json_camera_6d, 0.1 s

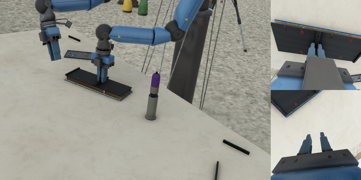R -343 -140 1395, 19 97 12, 58 -1 -81, 30. L -155 -53 1503, -9 87 48, -86 -31 40, 10. Base. Camera 735, 9 -87 -48
{"right": {"position": [-0.343, -0.140, 1.395], "rotation": [0.790, -0.224, 0.571, 0.584, -0.011, -0.812], "gripper": 0.030}, "left": {"position": [-0.155, -0.053, 1.503], "rotation": [-0.501, 0.373, -0.781, -0.860, -0.312, 0.403], "gripper": 0.010}, "base": [0.000, 0.000, 0.000]}

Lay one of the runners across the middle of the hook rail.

{"right": {"position": [-0.343, -0.140, 1.395], "rotation": [0.790, -0.224, 0.571, 0.584, -0.011, -0.812], "gripper": 0.030}, "left": {"position": [-0.153, -0.049, 1.504], "rotation": [-0.497, 0.375, -0.783, -0.863, -0.310, 0.400], "gripper": 0.000}, "base": [0.000, 0.000, 0.000]}
